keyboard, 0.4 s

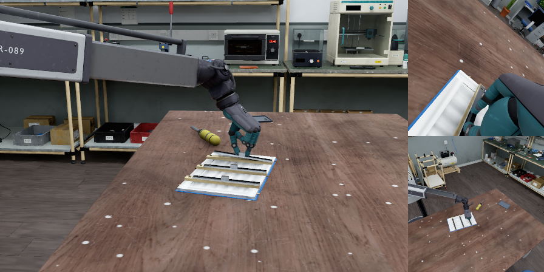R 108 368 1202, -14 99 4, 94 15 -31, 0, tips 16 32 122, 16 61 122, 7 32 73, -8 29 66, -17 31 59. Base. Camera 1165, 0 26 97, 100 0 0

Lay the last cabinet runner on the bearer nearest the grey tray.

> a1 f5 w1 k2 l5
